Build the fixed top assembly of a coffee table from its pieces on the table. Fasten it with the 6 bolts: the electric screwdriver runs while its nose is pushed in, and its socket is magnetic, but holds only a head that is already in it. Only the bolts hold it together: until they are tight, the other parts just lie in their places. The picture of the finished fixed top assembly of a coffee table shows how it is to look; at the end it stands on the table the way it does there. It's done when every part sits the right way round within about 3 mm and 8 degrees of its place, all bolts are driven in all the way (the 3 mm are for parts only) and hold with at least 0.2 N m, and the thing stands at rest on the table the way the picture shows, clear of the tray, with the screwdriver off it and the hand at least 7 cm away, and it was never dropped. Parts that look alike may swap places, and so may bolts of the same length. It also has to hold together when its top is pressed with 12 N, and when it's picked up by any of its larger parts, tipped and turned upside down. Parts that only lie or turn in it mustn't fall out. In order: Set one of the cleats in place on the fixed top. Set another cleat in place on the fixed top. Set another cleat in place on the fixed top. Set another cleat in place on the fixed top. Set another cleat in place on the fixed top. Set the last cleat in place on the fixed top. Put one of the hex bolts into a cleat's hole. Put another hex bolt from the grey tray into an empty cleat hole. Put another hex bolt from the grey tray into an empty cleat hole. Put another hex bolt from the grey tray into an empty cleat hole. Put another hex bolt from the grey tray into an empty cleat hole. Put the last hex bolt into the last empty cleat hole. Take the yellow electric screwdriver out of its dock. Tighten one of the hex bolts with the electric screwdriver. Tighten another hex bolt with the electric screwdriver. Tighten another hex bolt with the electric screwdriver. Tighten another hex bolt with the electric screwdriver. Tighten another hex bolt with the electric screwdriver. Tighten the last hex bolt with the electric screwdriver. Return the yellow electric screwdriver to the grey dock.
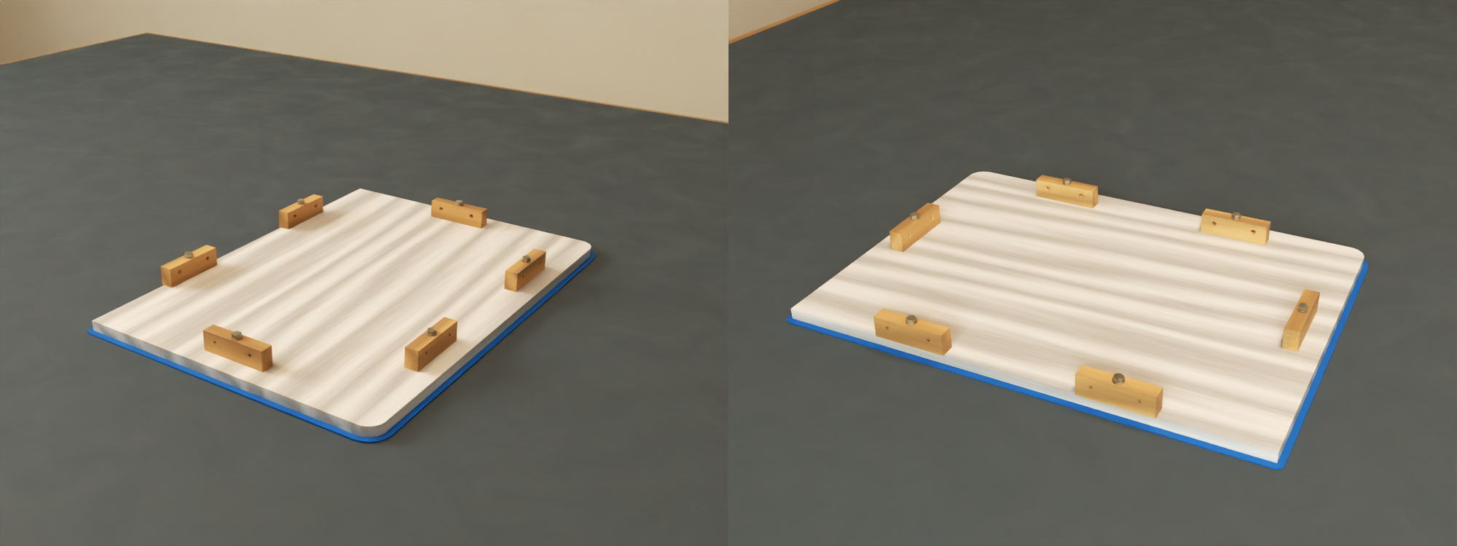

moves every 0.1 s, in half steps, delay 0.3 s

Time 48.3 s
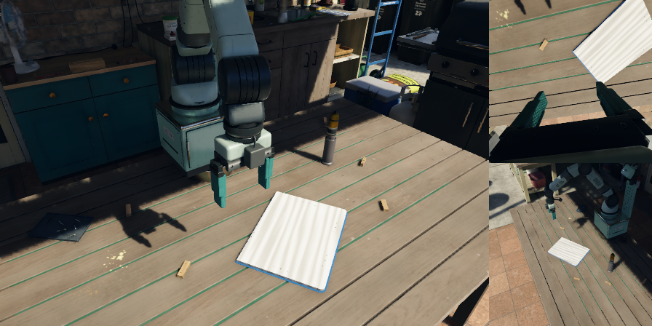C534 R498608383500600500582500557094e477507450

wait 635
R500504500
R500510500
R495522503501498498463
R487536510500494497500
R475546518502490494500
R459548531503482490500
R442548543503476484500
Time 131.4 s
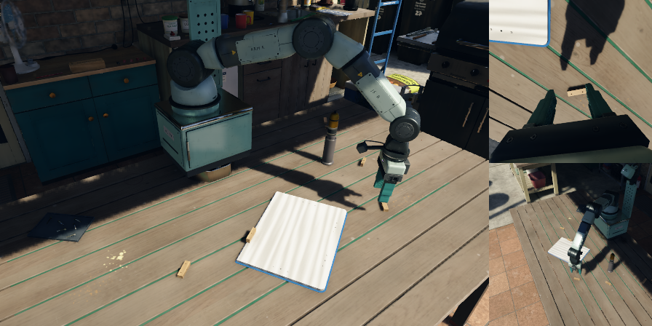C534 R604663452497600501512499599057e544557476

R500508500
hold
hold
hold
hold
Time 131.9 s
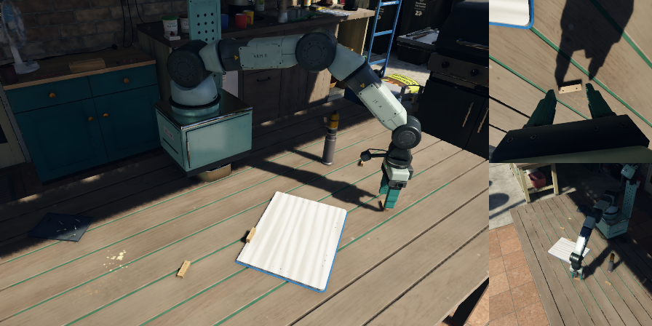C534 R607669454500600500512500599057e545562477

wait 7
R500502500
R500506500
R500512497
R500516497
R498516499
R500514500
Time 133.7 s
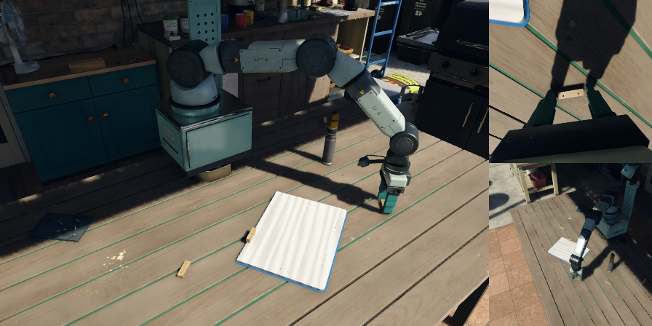C534 R607674453500600500512500599057e546566476

R500500500500500500460
R500500500500500500460
R500500500500500500460
R500500500500500500490
R500500500500500500490
R500500500500500500490
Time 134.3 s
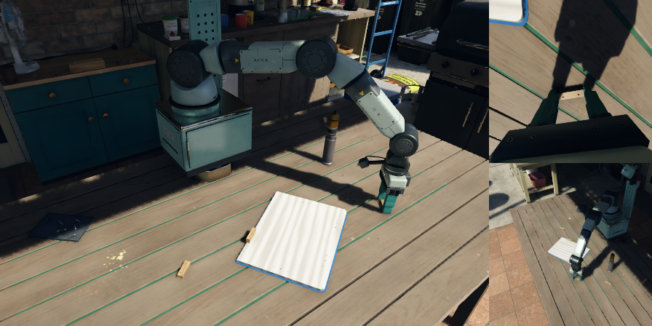C534 R607674453500600500512500599046e546566476

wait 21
R500494500
R500484500
R494470498500502500500
R487460497500504500500
R468454489500512500500
R446452484500520500500
R427460479500526500500
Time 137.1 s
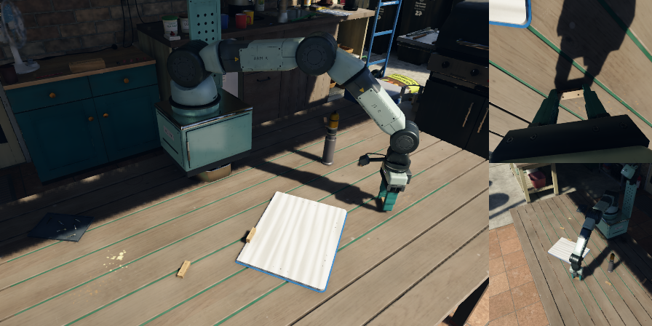C534 R606670453500600500513500599046e545560476

R415470477500530503500
R409480475500532503500
R408486474502534501500e468446492
R407492475500534500500
R408496476500534500500
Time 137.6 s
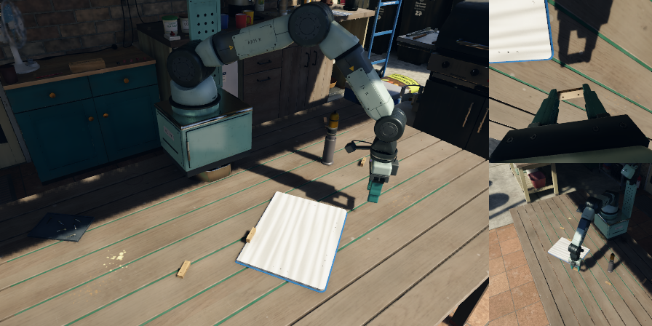C534 R589659448500600500534500594046e537541474

R408500476500534500500
R408502474502532501500
R409508475500532503500
R409516475499532502500
R418526477500530500500
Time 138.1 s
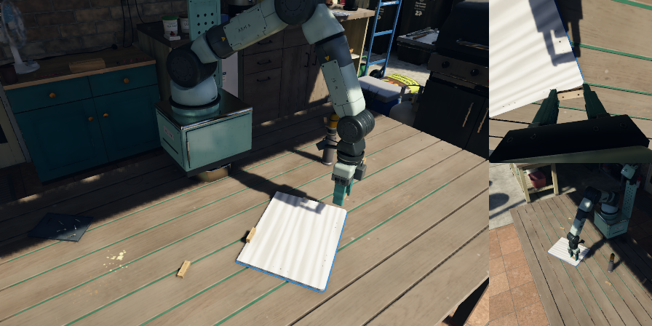C534 R564658441501600500562499579046e528530469

R430532479500526500500
R449540484502518501500
R471542492500510500500
R488532498
R496522499500502500500
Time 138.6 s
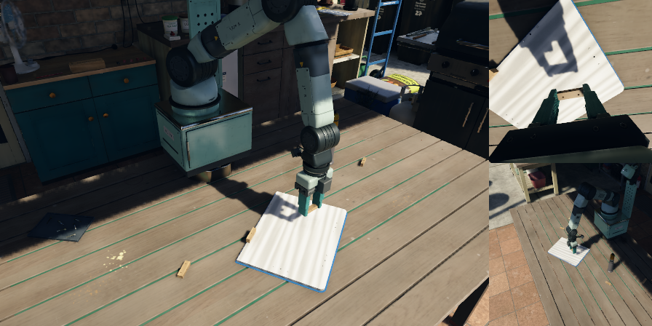C534 R542664434500600500581500559046e522531458

R498510499
hold
hold
hold
hold
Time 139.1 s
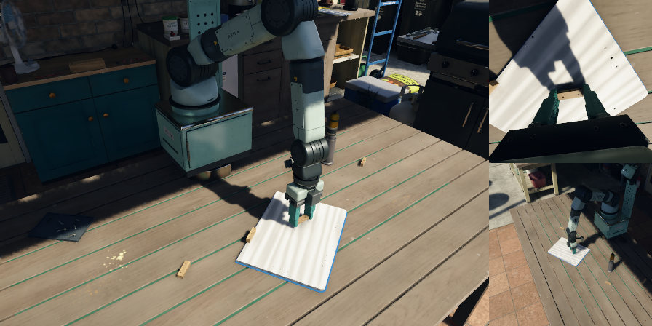C534 R539671433500600500583500556046e523535455

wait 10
R500502500
R503504500
R503506500
R500506500
hold
R500502500
R500502500
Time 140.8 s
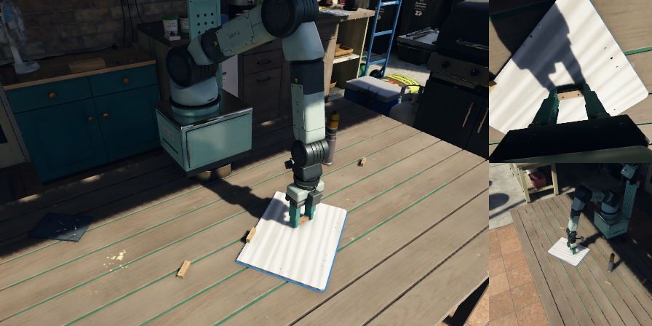C534 R540672433500600500583500556046e523536454

hold
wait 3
R500500500500500500514
R500500500500500500511
hold
hold
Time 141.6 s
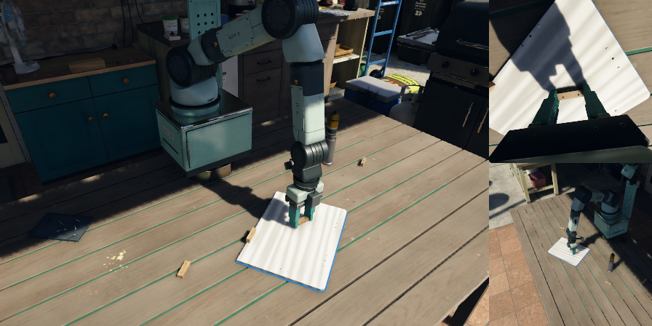C534 R539672433500600500583500556046e523536454

hold
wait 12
R500494500
R499486502502500501500
R499478502505500504500
R500472500512500507500
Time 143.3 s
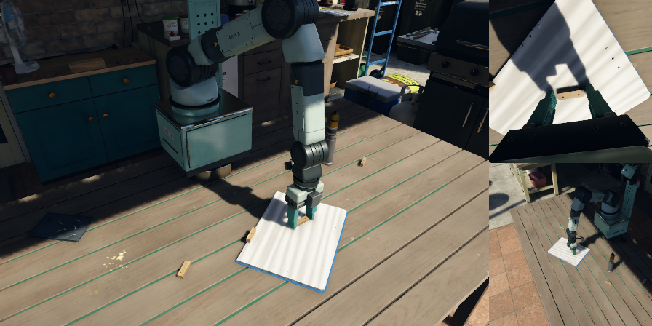C534 R539672433500600500583500556057e523536454

R501476498518500512500
R503480500521500515500
R500486500527500517500
R500488500530500520500
R498492499530500520500
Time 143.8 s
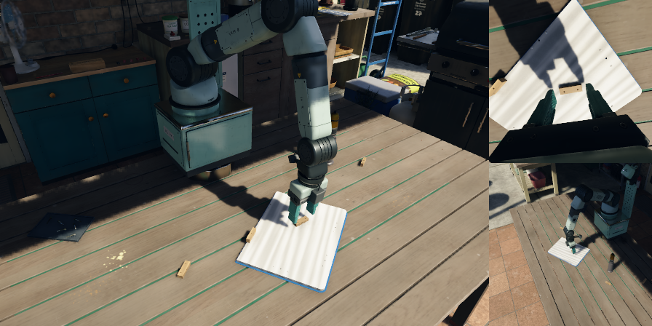C534 R539666433492599512583500556057e523535456

R500494500530500520500
R500496500530500520500
R500496500530500520500
R500498500530500520500
R500500500530500520500
